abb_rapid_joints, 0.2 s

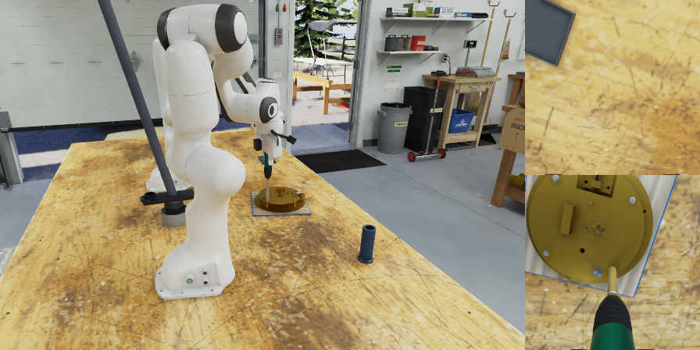R joints 26 -6 24 146 2 38 48, 355 -19 208, 3 1 -100, 0 -100 -1, 29. L joints 5 -3 -9 150 -1 33 17, 488 391 169, 0 0 -100, 34 -94 0, 60. Camera -75 -1236 654, 29 88 -37, 95 -32 0
T_ROB_R: MoveAbsJ [26.1,-6.2,23.6,146.3,2.4,38.1,47.7], vmax, fine, tool0;
T_ROB_R: g_MoveTo 29.4;
T_ROB_L: MoveAbsJ [4.5,-3.3,-8.8,150.5,-1.0,32.9,16.6], vmax, fine, tool0;
T_ROB_L: g_MoveTo 59.5;

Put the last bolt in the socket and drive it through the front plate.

T_ROB_R: MoveAbsJ [26.0,-5.8,23.8,146.2,1.6,38.1,48.4], vmax, fine, tool0;
T_ROB_R: g_MoveTo 0.9;
